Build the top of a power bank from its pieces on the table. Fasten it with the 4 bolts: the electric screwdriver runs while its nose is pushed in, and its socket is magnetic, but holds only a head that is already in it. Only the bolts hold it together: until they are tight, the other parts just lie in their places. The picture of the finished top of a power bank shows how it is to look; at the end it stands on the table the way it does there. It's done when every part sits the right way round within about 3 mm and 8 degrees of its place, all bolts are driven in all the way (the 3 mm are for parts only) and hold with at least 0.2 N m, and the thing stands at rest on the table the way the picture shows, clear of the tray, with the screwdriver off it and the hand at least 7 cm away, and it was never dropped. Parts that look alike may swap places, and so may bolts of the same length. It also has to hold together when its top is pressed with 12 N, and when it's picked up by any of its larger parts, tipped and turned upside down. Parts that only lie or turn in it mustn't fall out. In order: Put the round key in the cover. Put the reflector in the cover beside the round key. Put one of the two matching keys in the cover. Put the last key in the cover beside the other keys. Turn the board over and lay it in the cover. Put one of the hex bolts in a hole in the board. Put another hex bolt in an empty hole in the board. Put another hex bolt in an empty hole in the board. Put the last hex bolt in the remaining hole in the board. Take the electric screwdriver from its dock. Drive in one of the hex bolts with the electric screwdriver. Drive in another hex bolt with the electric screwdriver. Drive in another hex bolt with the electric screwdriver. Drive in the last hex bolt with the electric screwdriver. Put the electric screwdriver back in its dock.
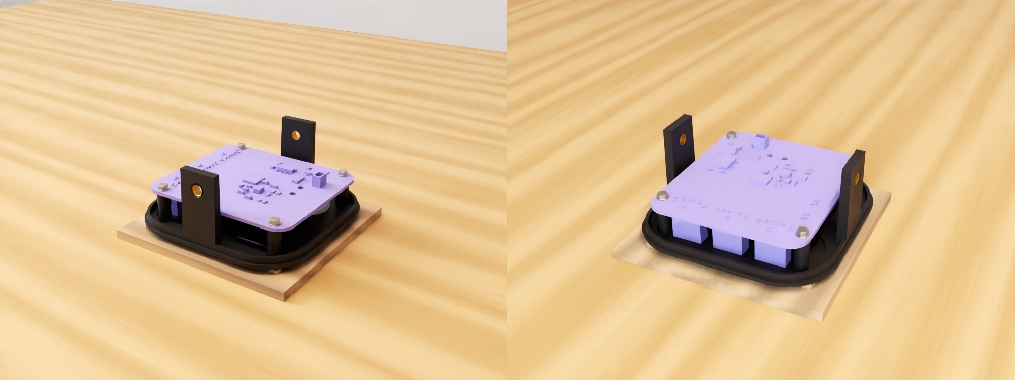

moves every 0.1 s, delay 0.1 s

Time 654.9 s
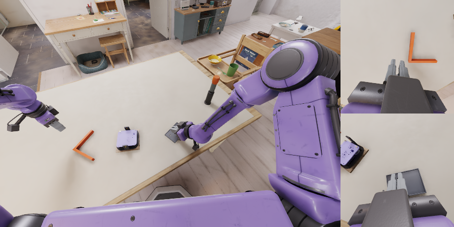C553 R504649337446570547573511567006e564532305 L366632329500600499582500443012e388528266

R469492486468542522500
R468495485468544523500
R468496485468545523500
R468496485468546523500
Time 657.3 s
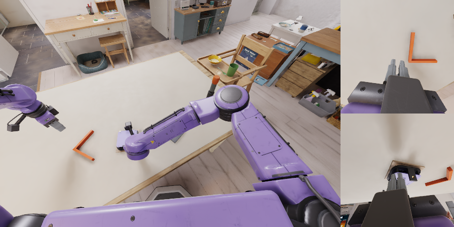C553 R456649315470586540420500439006e548570314 L366632329500600499582500443012e388528265

hold
hold
R500500500
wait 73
R500501500
R500503500
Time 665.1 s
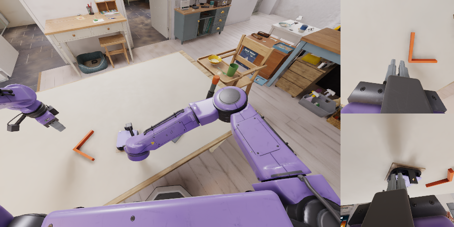C553 R456650315469586540420500439006e547571315 L366632329500600499582500443012e388528266

R499504501
R499505501
hold
R500502500
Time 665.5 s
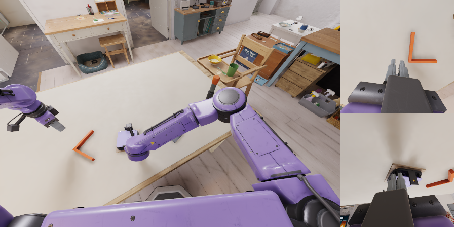C553 R455651316470586540420500439006e547572314 L366632329500600499582500443012e388528266

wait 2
R500501500
hold
R500502500
hold
